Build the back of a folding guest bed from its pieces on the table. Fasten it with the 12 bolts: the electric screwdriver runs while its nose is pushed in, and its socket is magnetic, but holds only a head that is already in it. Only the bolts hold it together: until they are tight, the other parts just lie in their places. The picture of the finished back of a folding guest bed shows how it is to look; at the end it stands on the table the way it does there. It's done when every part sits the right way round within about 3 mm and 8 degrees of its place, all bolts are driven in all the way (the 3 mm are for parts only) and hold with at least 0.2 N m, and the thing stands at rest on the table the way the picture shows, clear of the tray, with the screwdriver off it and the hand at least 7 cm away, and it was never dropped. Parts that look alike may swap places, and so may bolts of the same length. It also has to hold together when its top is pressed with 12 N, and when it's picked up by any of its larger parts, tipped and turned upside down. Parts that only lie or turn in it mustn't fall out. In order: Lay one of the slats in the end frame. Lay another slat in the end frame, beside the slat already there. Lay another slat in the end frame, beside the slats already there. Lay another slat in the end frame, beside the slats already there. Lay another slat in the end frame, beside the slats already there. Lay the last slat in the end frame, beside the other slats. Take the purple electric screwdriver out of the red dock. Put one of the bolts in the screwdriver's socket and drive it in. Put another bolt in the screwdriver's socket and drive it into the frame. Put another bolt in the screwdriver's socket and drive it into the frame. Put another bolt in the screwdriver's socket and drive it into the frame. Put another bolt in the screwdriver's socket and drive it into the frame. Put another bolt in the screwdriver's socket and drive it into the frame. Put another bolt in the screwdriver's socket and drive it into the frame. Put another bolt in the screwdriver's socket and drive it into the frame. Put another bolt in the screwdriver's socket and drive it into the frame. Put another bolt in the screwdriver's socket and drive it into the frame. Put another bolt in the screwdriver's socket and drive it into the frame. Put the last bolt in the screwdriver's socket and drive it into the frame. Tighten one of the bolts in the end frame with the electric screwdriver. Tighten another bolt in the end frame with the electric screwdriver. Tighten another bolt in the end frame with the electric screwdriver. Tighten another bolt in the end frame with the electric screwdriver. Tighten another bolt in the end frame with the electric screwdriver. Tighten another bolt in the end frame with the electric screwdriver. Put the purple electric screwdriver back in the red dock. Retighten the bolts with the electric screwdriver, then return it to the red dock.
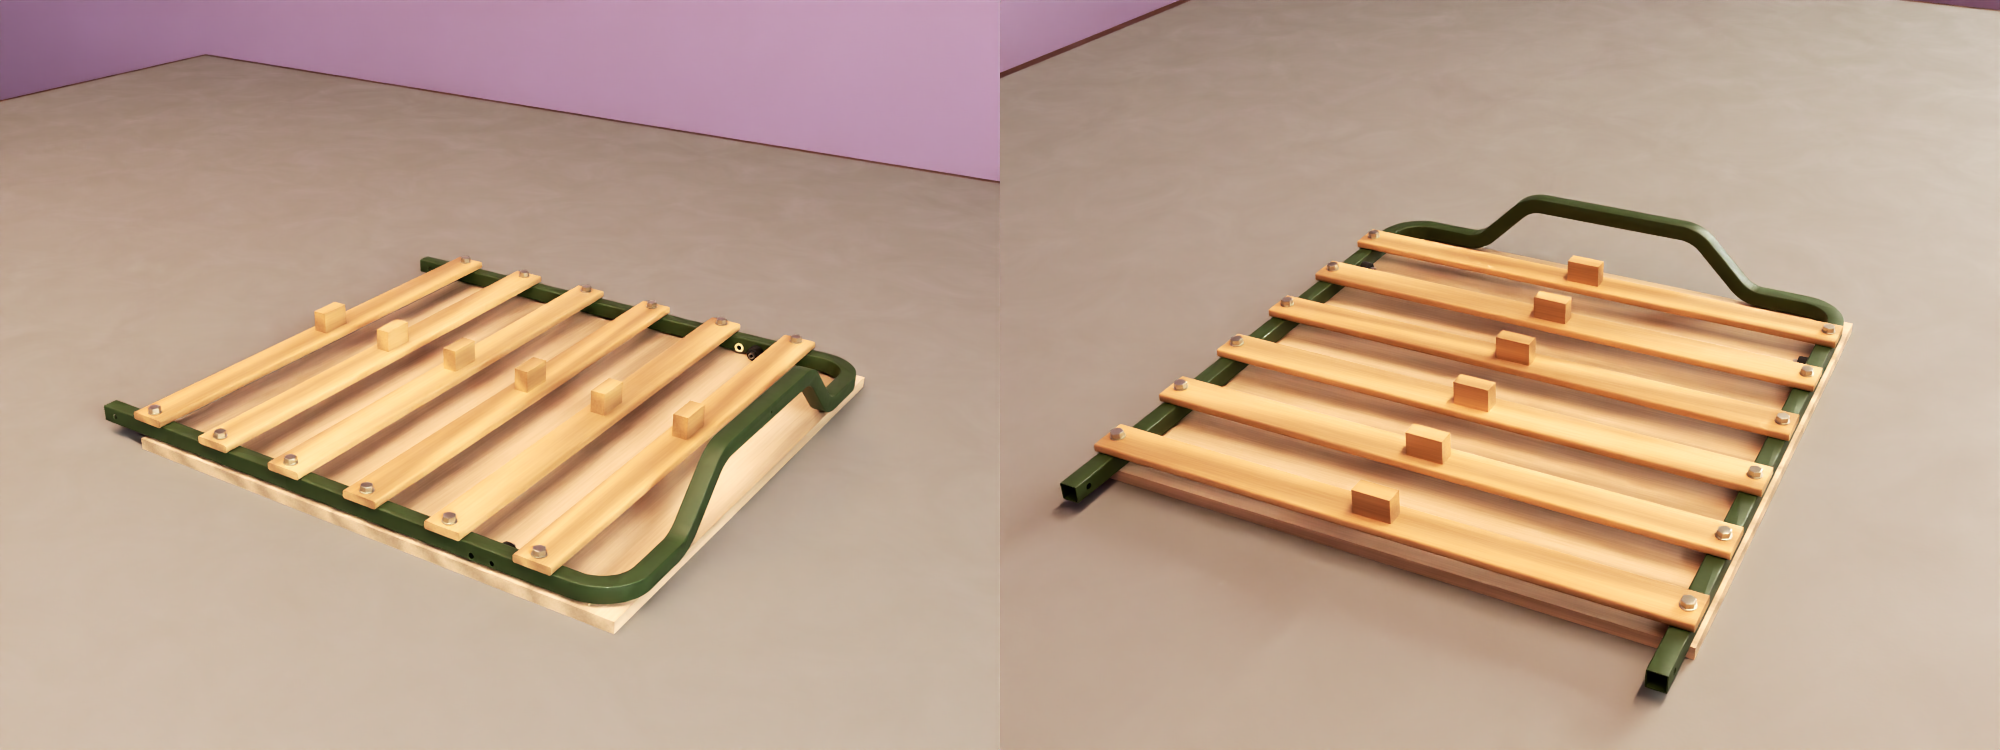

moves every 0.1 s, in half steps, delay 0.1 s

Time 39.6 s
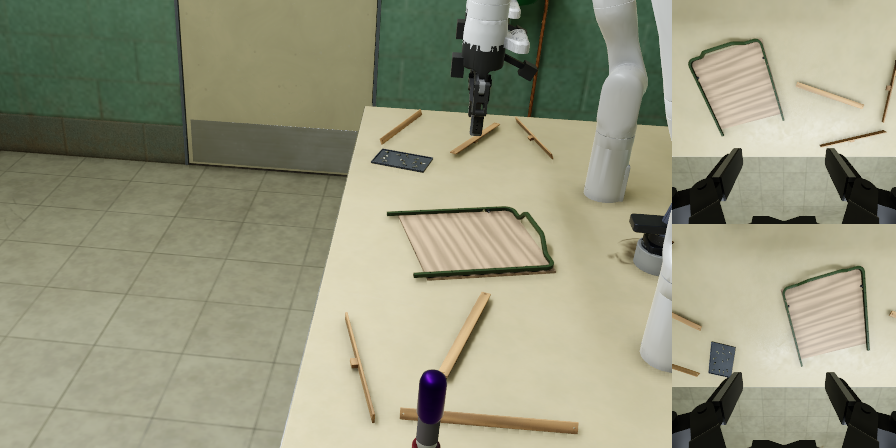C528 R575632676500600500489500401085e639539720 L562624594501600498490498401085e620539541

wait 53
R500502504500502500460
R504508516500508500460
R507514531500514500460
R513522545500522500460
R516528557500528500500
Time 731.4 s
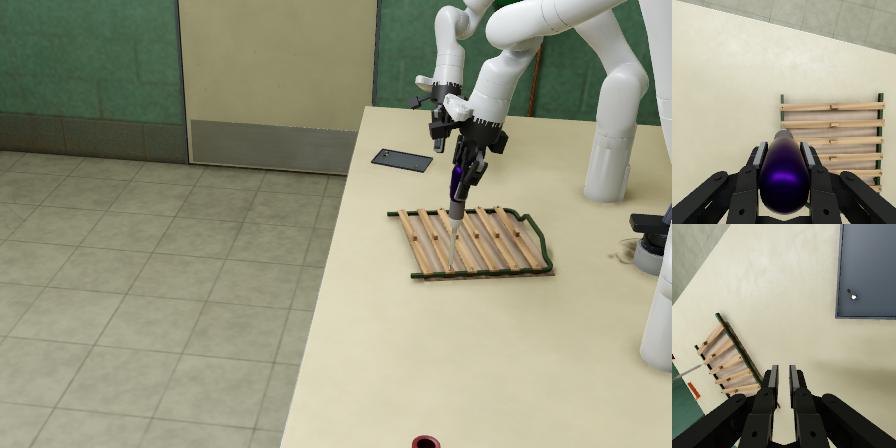C528 R563689716489585449544550574012e614556738 L558659599477597499488498599036e617540548

R495504509506532481500
R495504511506532481500
R493504507506530483500
R493504509506532483500
R493504511506532481500
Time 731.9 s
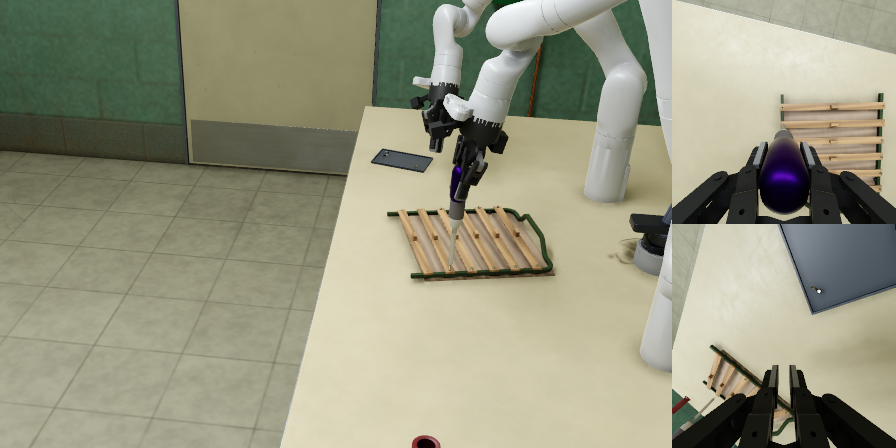C528 R561690718490589456572537559012e612554731 L558659599477597499488498599036e617540548

R493504513506532481500
R493506511504532483500
R493506509504532483500
R495506509506532483500
R495504509506532483500
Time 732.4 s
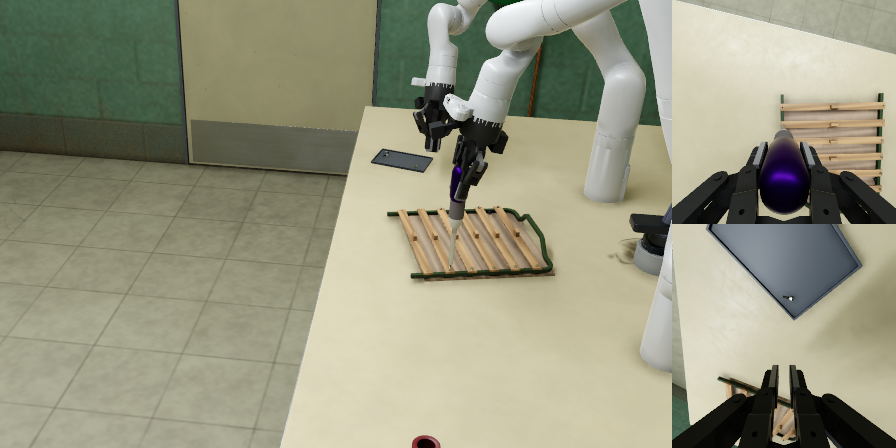C528 R560691721492593463591522535012e608555725 L558659599477597499488498599036e617540548

R495504511506534485500
R493504509505534487500
R493506507505534489500
R493506511507534489500
R495504509507534489500
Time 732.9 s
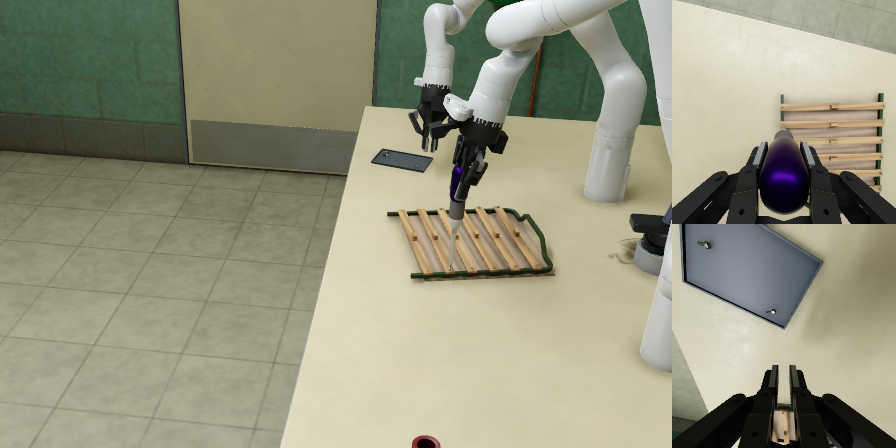C528 R558693724493595470600509505012e605556718 L558659599477597499488498599036e617540548

R493504509505536491500
R493504509505536493500
R495504511507536493500
R495504511507536493500
R493504511507536493500
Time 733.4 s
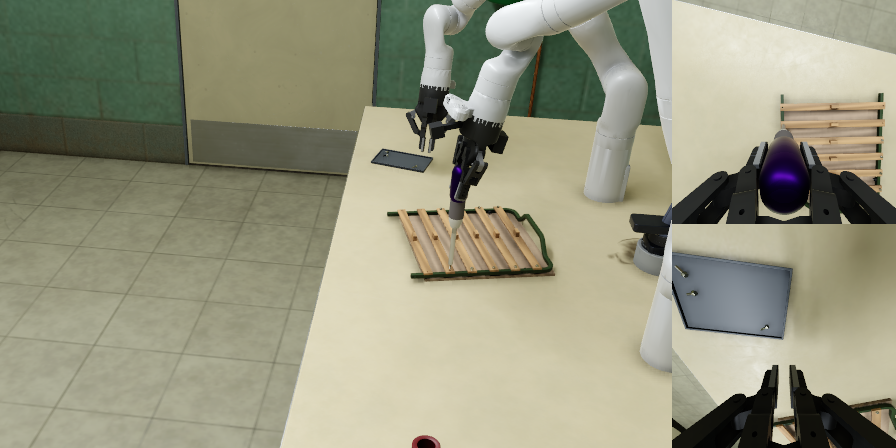C528 R557694726492597478596502471012e604556712 L558659599477597499488498599036e617540548

R493506509507536493500
R495504507505534493500
R495504511505536493500
R493502511507536493500
R493504509507534493500
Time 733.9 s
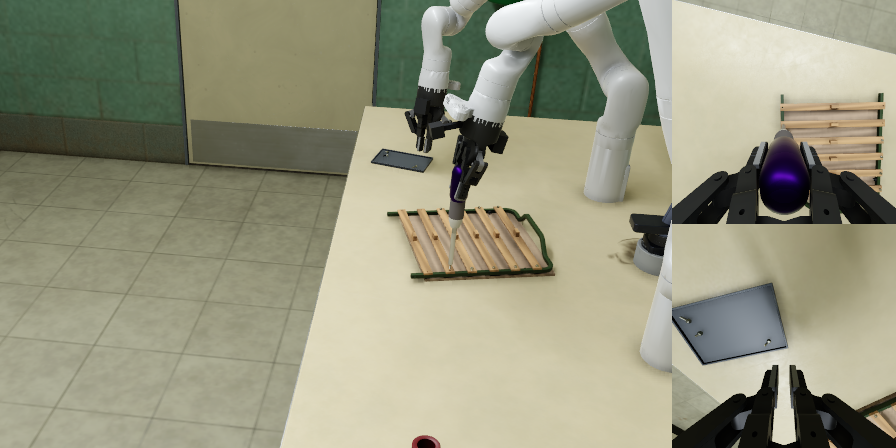C528 R555695729492599486581498441012e602557705 L558659599477597499488498599036e617540548

R493504511507536493500
R493504511507536493500
R491502509507536493500
R495504509505536493500
R495506509505534493500
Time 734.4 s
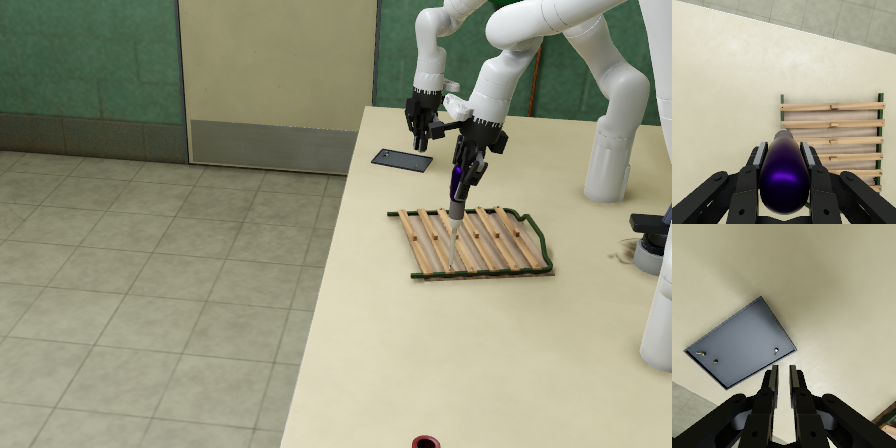C528 R553696731495600495556499417012e598561696 L558659599477597499488498599036e617540548

R493506511507534493500
R495514509505528493500
R496524504504522496500
R498530502502512498500
R502530500502504500500
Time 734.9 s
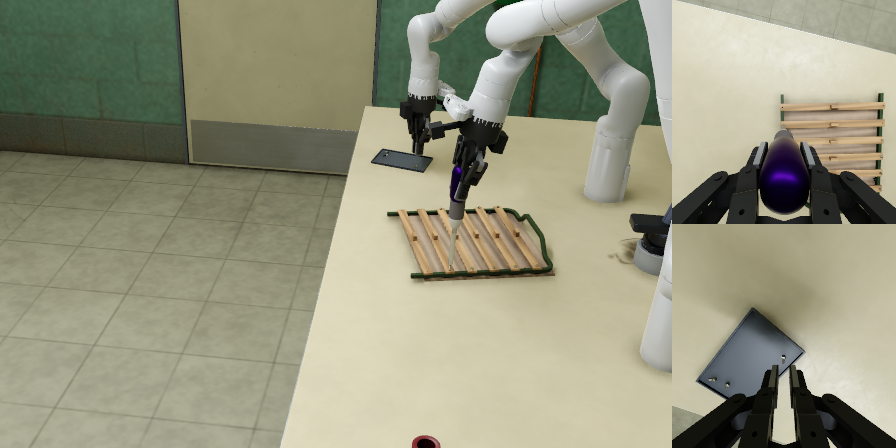C528 R552700733499600500533500406012e592567690 L558659599477597499488498599036e617540548

R502520502
hold
hold
hold
hold
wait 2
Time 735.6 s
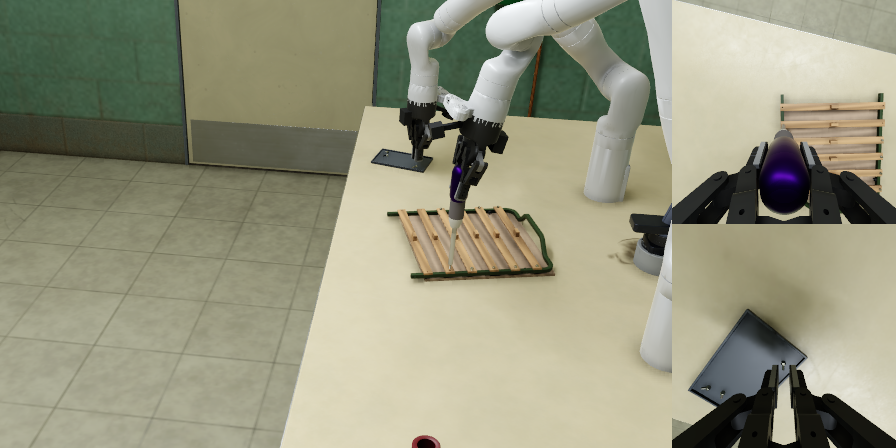C528 R552703733499600501532501405012e590569689 L558659599477597499488498599036e618540548

hold
hold
hold
hold
hold
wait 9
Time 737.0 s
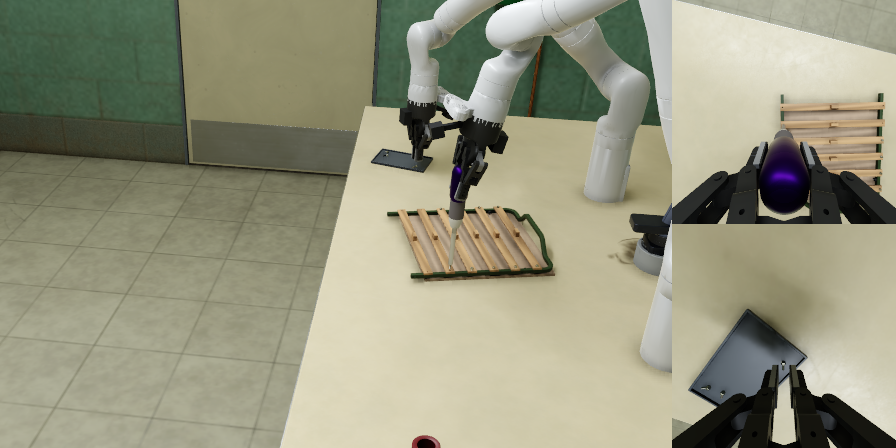C528 R552703733499600501532501405012e590569689 L558659599477597499488498599036e617540548

hold
hold
hold
hold
hold
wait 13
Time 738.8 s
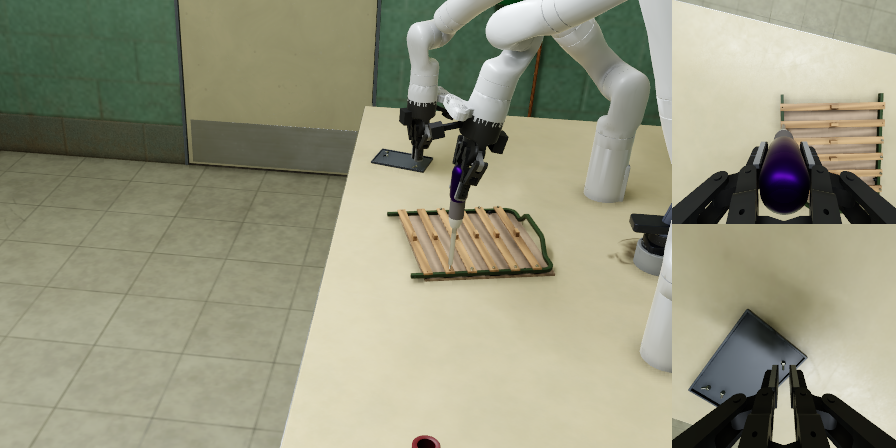C528 R552703733499600501532501405012e590569689 L558659599477597499488498599036e617540548

hold
hold
hold
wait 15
R500506500 L502500498
R500512500500502500500
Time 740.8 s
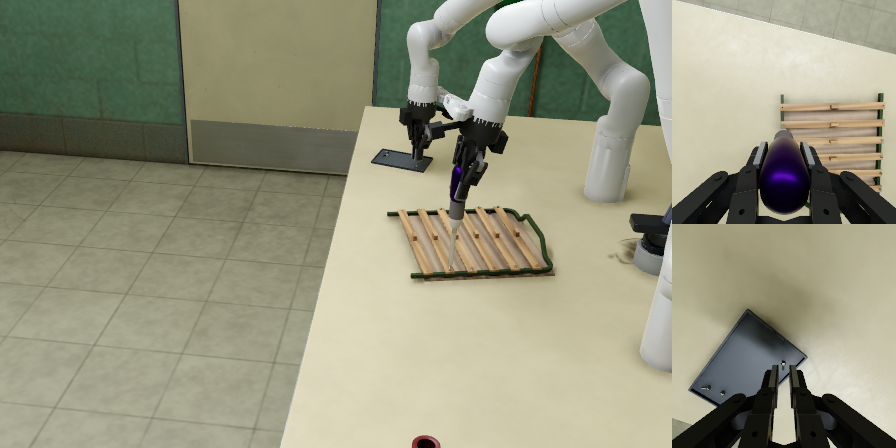C528 R552703733499600501532501405012e590569689 L558659599477597499488498599036e617540548

R500518500 L502502498
R500518502
R500516502 L500500498
R500512502 L500500500
R500508500 L500500500
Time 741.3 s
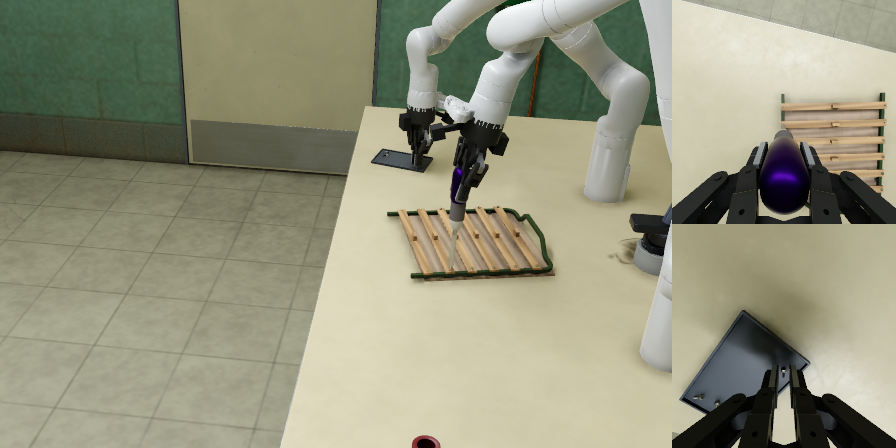C528 R552707734499600501531501405012e588571690 L559660599477597499488498599036e618540548

hold
R500504500
R500504500500500500496
hold
L498498502
L498498500
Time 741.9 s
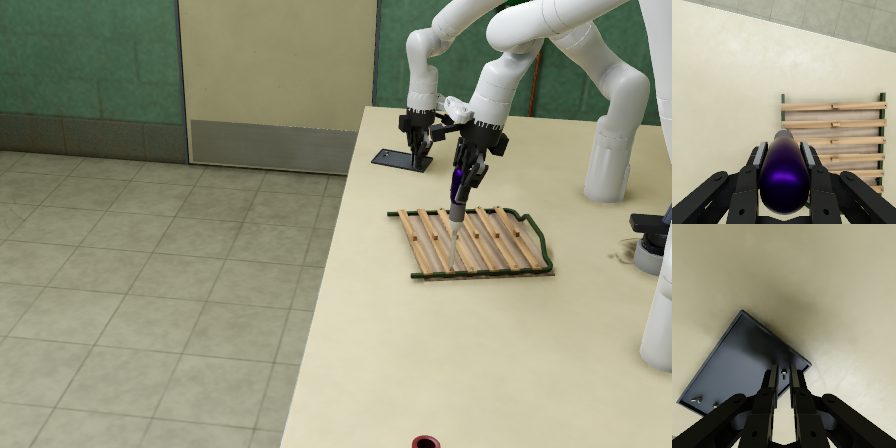C528 R552708733499600500531500405008e588571690 L559660598477597499488498599036e617540548

R502502504 L498500498
R505502508 L500500496
R509502513 L502498496
R511502513 L506498499
R509500511
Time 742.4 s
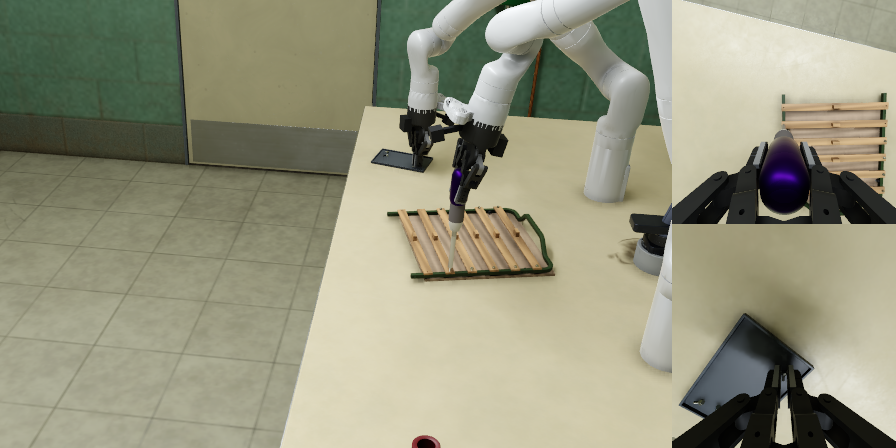C528 R553708735499600501531501405007e588571691 L558660598477597499488498599036e617540548

R505500508 L502500502
R502500504500500500497 L498500500
hold
hold
hold
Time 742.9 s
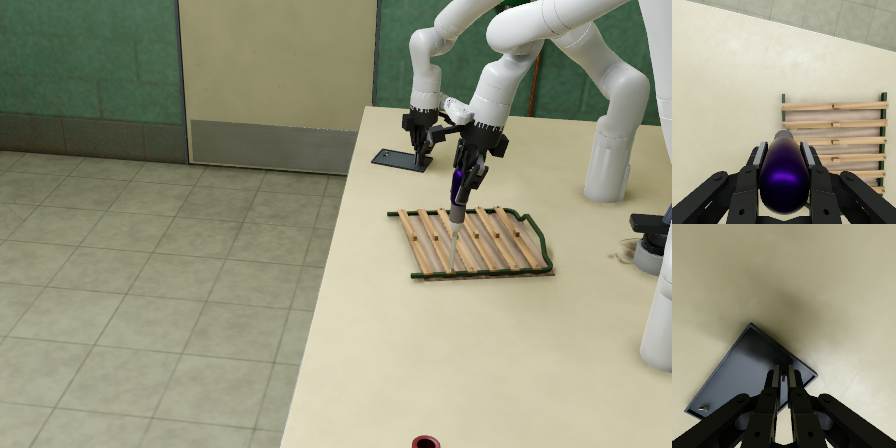C528 R554708736499600500531501405007e588571693 L559660598477597499488498599036e617540548

hold
hold
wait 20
R500500500500500500506
L500500500
L502502502
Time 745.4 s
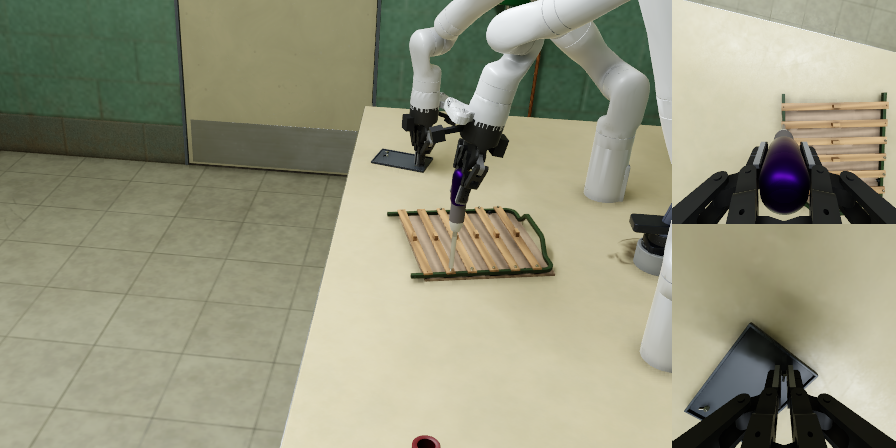C528 R554708736499600500531501405006e588571692 L559660598477597499488498599036e617540548

hold
R498494500 L500502500
R498482498
R494464497
R489452495500500500503 L502500500
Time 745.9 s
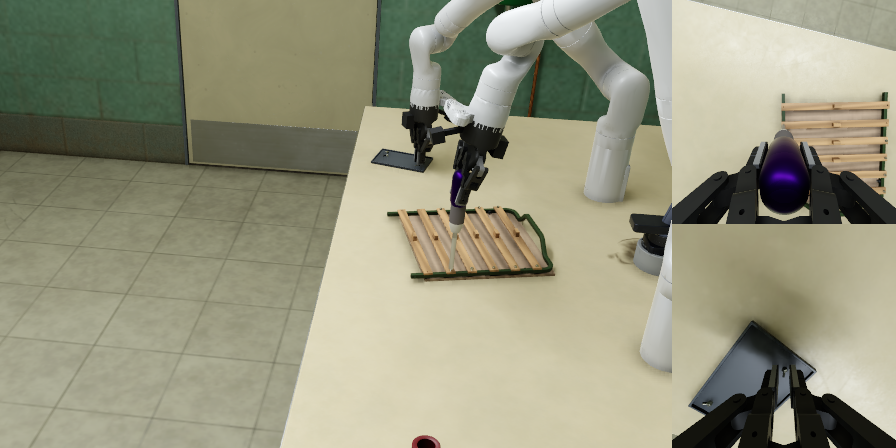C528 R554706736499600500531501405012e589570692 L559661598477597499488498599036e617540549

R483456496
R485484496500500500497
R490512497
R498528498
R498526500
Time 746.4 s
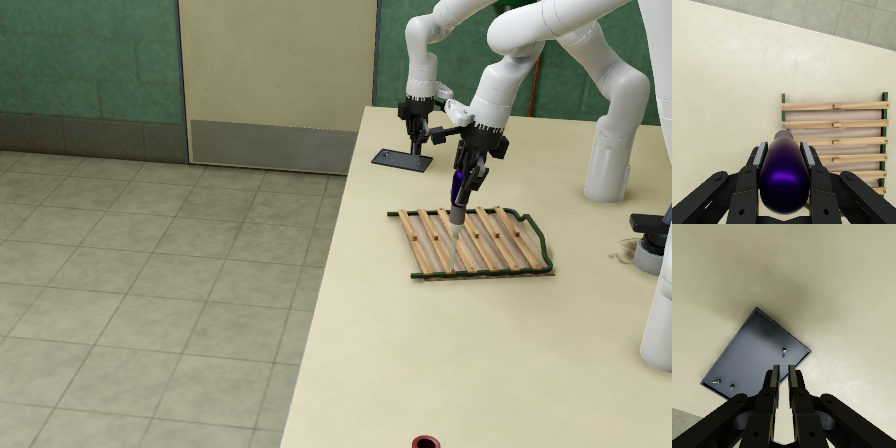C528 R551701735499600500531501405010e591568690 L559661598477597499488498599036e617540549

R502516502
hold
R500500502500500500500
hold
R500500500
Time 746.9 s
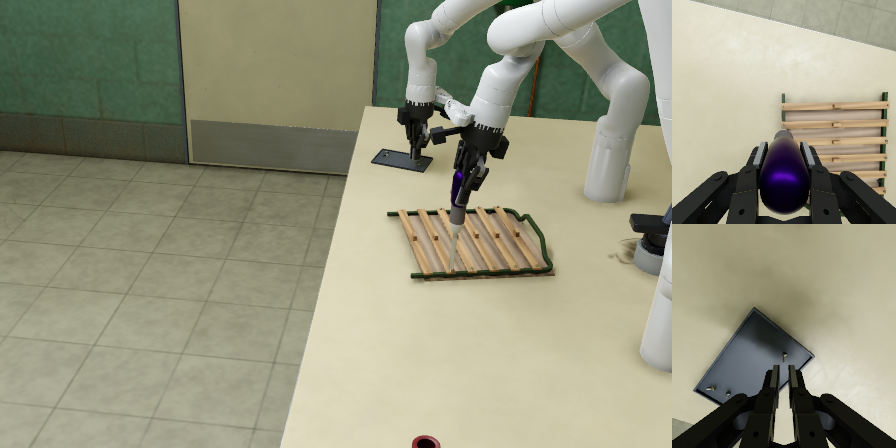C528 R551703735499600500531501405010e589570691 L559661598477597499488498599036e617540548

hold
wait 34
R500504500500504500500 L498500500
R498508500500510500500 L494500501
R500512500500512500500
R498510500500514500500e489514491 L500500502
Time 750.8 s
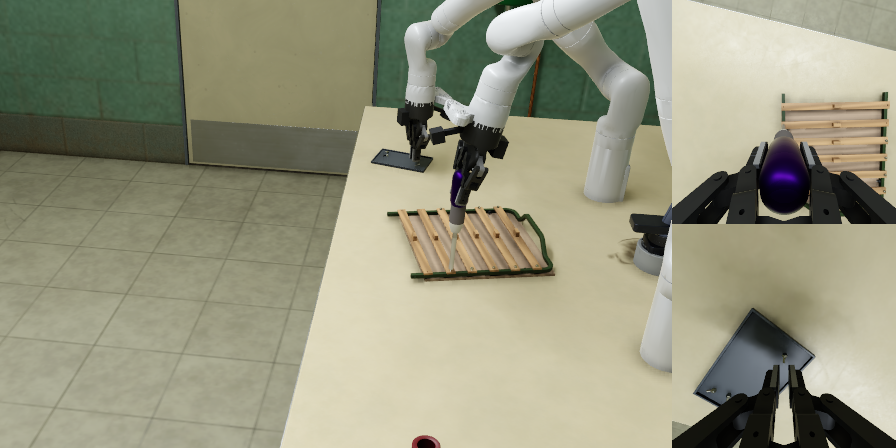C528 R551704735499600500528501404010e589571690 L558661598477597499488498599036e617540549

R500512502500510500500 L502498502
R500512500 L500498498
R500512500
R500512500 L498498500
R500510502
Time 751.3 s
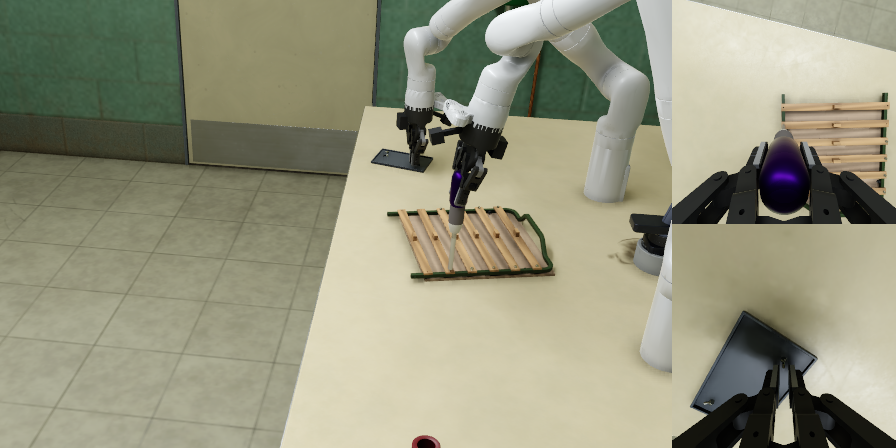C528 R551707735499600500522501402010e587573689 L558661598477597500488497599036e617540548

R500508498 L502498500
R500504498
hold
hold
R500504498500500500490 L498498502
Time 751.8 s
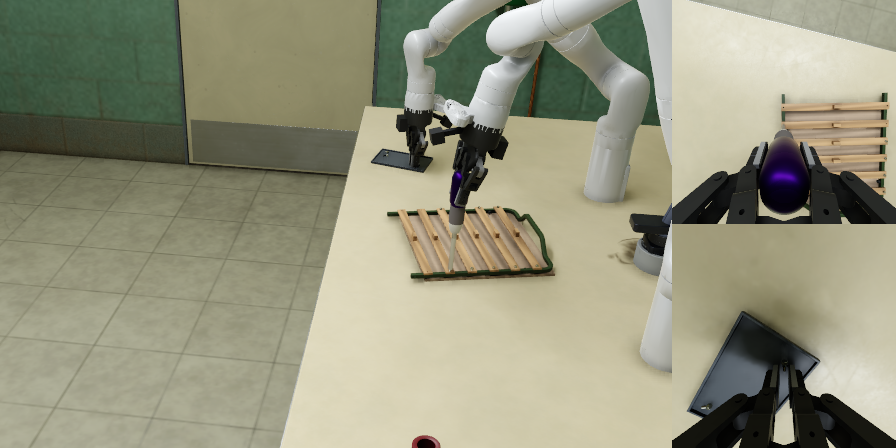C528 R551709735499600501522501402010e586574690 L558661598477597500488497599036e617540548

hold
L500498500
hold
R500498500
hold
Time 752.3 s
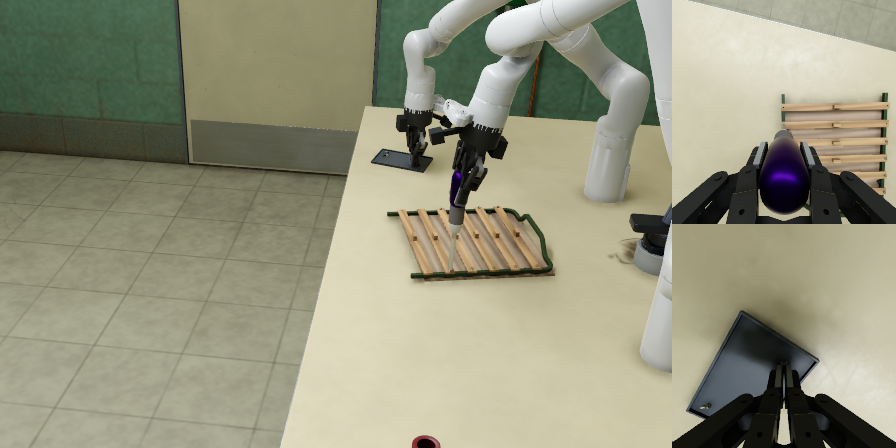C528 R550709735499600500522501402002e586574690 L558661598477597500488498599036e617540549

hold
R500504500
hold
R502504500
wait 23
L500502500
L502506500
L502508500
L504510500
L502510500
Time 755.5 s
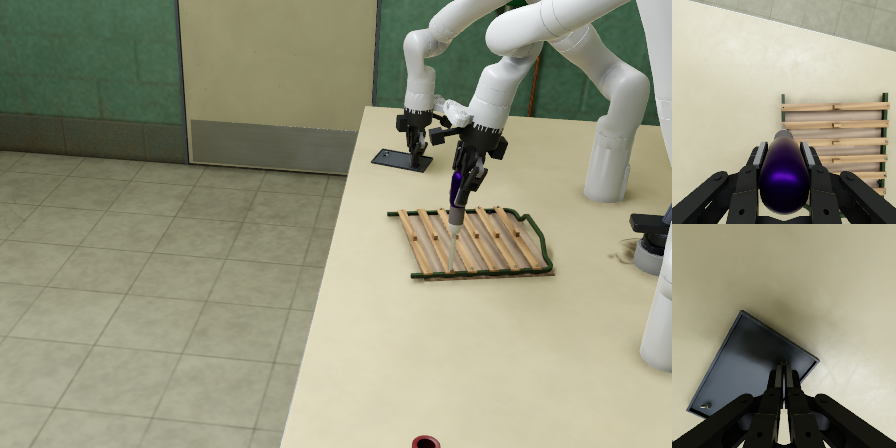C528 R550709735499600501522501402002e586574690 L558662598477597499488498599036e617540549

L502512498
L502510498
hold
hold
hold
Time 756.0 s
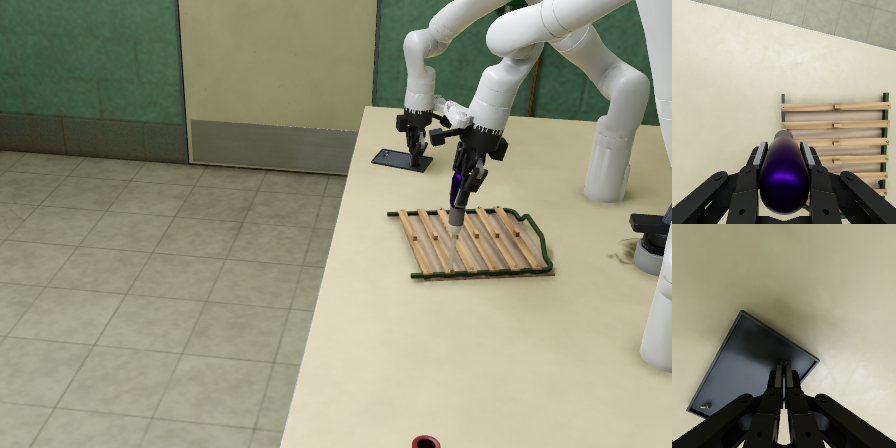C528 R550709735499600501522501402002e586574690 L559662598476597499488498599036e617540549

hold
hold
L502508498
hold
hold
